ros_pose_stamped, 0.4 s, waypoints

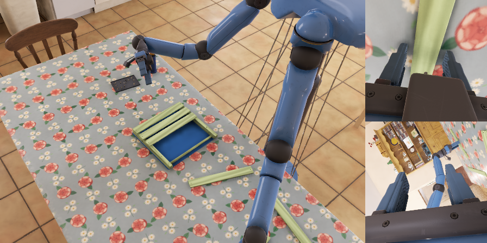R 607 -140 327, 7 99 -16, -32 -13 -94, 58. L 402 661 18, 0 0 -100, 55 -83 0, 58. Base. Camera 818 1112 1414, -20 -64 -74, -96 27 2
right_pose: {position: {x: 0.6072, y: -0.1404, z: 0.3269}, orientation: {x: -0.746, y: 0.146, z: 0.081, w: 0.645}}
right_gripper: {position: 0.0583}
left_pose: {position: {x: 0.4024, y: 0.6612, z: 0.0185}, orientation: {x: 0.958, y: 0.287, z: -0.003, w: 0.001}}
left_gripper: {position: 0.0581}
base: {forward: 0.0000, left: 0.0000, turn_left: 0.000}

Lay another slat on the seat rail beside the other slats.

right_pose: {position: {x: 0.6072, y: -0.1406, z: 0.3269}, orientation: {x: -0.746, y: 0.146, z: 0.081, w: 0.645}}
left_pose: {position: {x: 0.4026, y: 0.6608, z: 0.0107}, orientation: {x: 0.958, y: 0.287, z: -0.004, w: -0.001}}
base: {forward: 0.0001, left: -0.0001, turn_left: 0.000}
